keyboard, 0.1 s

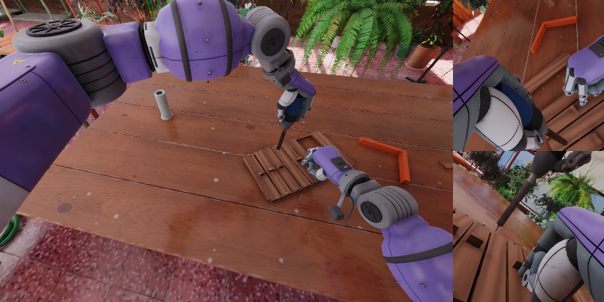R 242 445 322, -15 84 52, -24 -54 80, 0, tips 21 44 81, 17 47 124, 7 44 75, -10 40 66. L 165 305 370, -2 100 0, -95 -2 -30, 27, tips 15 -27 124, 21 -69 125, 4 -69 124, -13 -65 122. Base. Head 13 50. Camera 472, 0 77 64, 100 0 0

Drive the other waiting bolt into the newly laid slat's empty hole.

L> a12 w3 x15
